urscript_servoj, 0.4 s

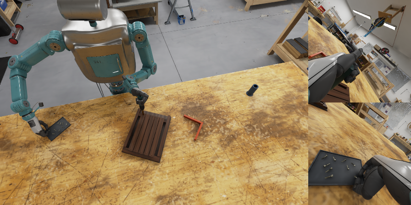R joints 9 70 -17 96 77 -42 -1, 460 -433 6, -8 13 -99, 98 19 -5, 2, tips 18 34 107, 18 60 108, 6 43 74. L joints 7 13 -31 129 -67 -59 151, 511 182 236, 95 -30 8, -30 -95 -3, 0, tips 66 -95 80, 22 -32 70, 5 -29 68. Torso joints 254. Base. Camera 965 223 961, -54 6 -84, 14 99 -3
servoj([0.1636, 1.2181, -0.2900, 1.6774, 1.3360, -0.7355, -0.0223]) # right
rq_move(248) # right
set_thumb([0.018, 0.034, 0.107]) # right
set_index([0.018, 0.060, 0.108]) # right
set_middle([0.006, 0.043, 0.074]) # right
servoj([0.1138, 0.2264, -0.5437, 2.2444, -1.1673, -1.0274, 2.6361]) # left
rq_move(255) # left
set_thumb([0.066, -0.095, 0.080]) # left
set_index([0.022, -0.032, 0.070]) # left
set_middle([0.005, -0.029, 0.068]) # left
set_torso([0.254])
set_base([0.000, 0.000, 0.0000])

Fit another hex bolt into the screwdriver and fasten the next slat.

servoj([0.1662, 1.2059, -0.2967, 1.6676, 1.3291, -0.7317, -0.0293]) # right
rq_move(249) # right
set_index([0.018, 0.059, 0.108]) # right
set_middle([0.006, 0.043, 0.073]) # right
servoj([0.1085, 0.2295, -0.5412, 2.2272, -1.1838, -1.0163, 2.6700]) # left
set_thumb([0.065, -0.096, 0.080]) # left
set_index([0.022, -0.036, 0.062]) # left
set_middle([0.005, -0.034, 0.058]) # left
